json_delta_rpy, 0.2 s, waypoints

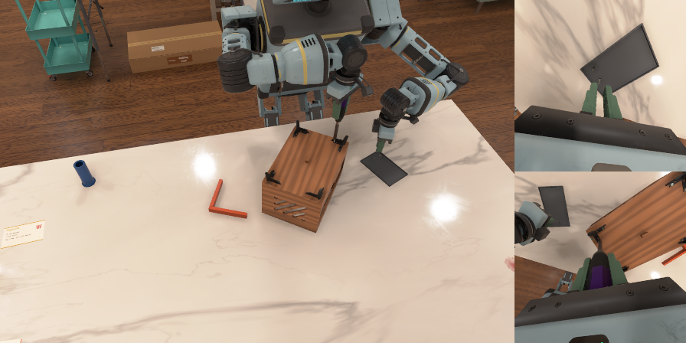R 421 -5 298, 0 1 -100, 56 -83 -1, 29. L 393 195 72, 0 0 -100, 90 -43 0, 13. Base. Camera 1256 -431 1082, -63 13 -76, 20 98 -1

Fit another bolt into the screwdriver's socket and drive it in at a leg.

{"right": {"position": {"x": 0.2, "y": 1.0, "z": -3.0}, "rotation": {"roll": 0.0, "pitch": -0.2, "yaw": -0.1}, "grip": 0.00}, "left": {"position": {"x": -0.1, "y": -0.1, "z": 0.1}}, "base": {"forward": 0.1, "left": 0.0, "turn_left": 0.0}}
